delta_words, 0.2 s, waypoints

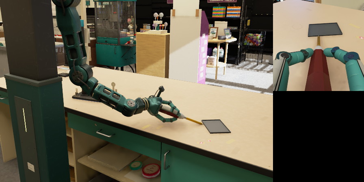R 189 488 1241, 92 40 1, -21 49 -85, 25, tips 0 -21 152, 18 11 152, -17 10 152. Base. Camera 543, 0 28 96, 100 1 0

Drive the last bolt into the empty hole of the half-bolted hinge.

R left 2 tipnear 2 ccw 1 close 15t498521489i472498487m532477473 B500500500
